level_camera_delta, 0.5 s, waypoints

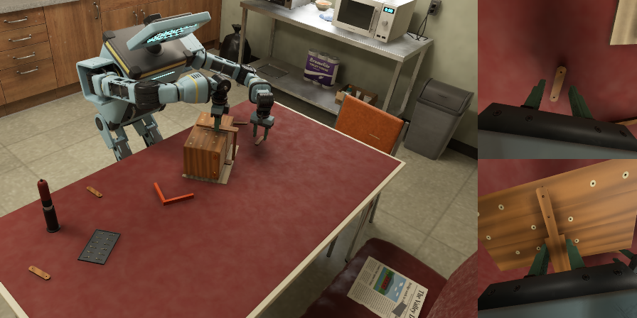R -12 977 1576, 0 100 0, 17 0 99, 33. L 205 1136 1766, 0 100 1, -90 0 43, 46. Base. Camera 1174, 5 59 81, 100 -8 0

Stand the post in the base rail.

R490506500500500500467 L500501499 B500500500
